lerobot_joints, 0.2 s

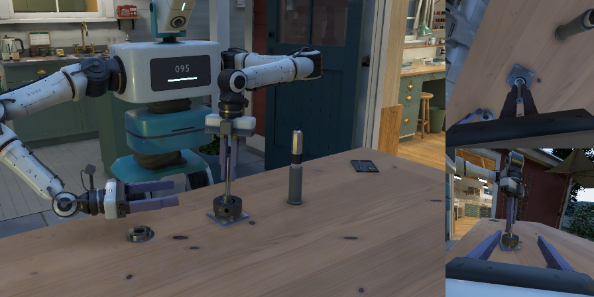R joints 48 76 -98 106 23 50 -153, 379 -165 104, 34 94 2, 94 -34 0, 100. L joints 94 19 -94 106 -89 82 38, 395 2 119, 4 -8 -100, 76 65 -3, 14. Torso joints 308. Base. Camera 1305 -592 540, -81 51 -30, 54 84 -1
{"right_j1.pos": 48.1, "right_j2.pos": 76.1, "right_j3.pos": -97.9, "right_j4.pos": 105.7, "right_j5.pos": 23.4, "right_j6.pos": 50.5, "right_j7.pos": -153.1, "right_grip.pos": 78, "left_j1.pos": 94.3, "left_j2.pos": 18.6, "left_j3.pos": -93.9, "left_j4.pos": 106.0, "left_j5.pos": -88.9, "left_j6.pos": 81.5, "left_j7.pos": 37.8, "left_grip.pos": 11, "t1.pos": 308.5, "forward.pos": 0.0, "left.pos": 0.0, "turn_left.pos": 0.0}

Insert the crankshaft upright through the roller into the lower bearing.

{"right_j1.pos": 48.1, "right_j2.pos": 76.1, "right_j3.pos": -97.9, "right_j4.pos": 105.7, "right_j5.pos": 23.4, "right_j6.pos": 50.5, "right_j7.pos": -153.1, "right_grip.pos": 78, "left_j1.pos": 94.6, "left_j2.pos": 15.1, "left_j3.pos": -94.4, "left_j4.pos": 101.4, "left_j5.pos": -86.5, "left_j6.pos": 84.5, "left_j7.pos": 36.5, "left_grip.pos": 0, "t1.pos": 308.4, "forward.pos": -0.1, "left.pos": 0.0, "turn_left.pos": 0.0}
